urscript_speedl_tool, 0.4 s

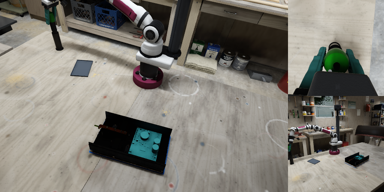R -499 489 1035, -28 95 12, 40 0 92, 37. Camera 1432, 6 72 69, 100 -8 0

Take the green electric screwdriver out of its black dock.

speedl(in_tool([0.013, 0.001, -0.045, -0.01, 0.01, 0.00]), a=5)
rq_move(190)
